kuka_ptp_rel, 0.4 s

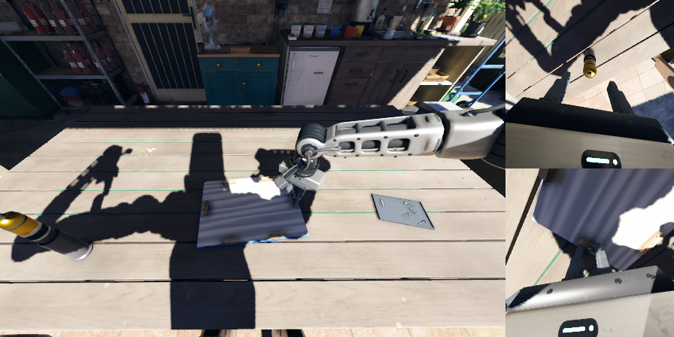R joints 89 34 -110 103 -96 70 -74, 418 -122 44, 0 0 -100, 58 81 0, 21. L joints 125 105 -100 120 -86 115 -27, 257 460 242, 0 0 -100, -69 -72 0, 68. Torso joints 370. Base. Head 1 47. Camera 119 1 483, 68 1 -73, 2 -100 0

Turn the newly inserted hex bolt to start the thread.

R: PTP_REL {A1 0.10, A2 -0.03, A3 -0.15, A4 0.00, A5 0.17, A6 -0.12, A7 -23.18}
L: PTP_REL {A1 0.00, A2 0.03, A3 0.08, A4 0.03, A5 0.03, A6 0.05, A7 0.01}
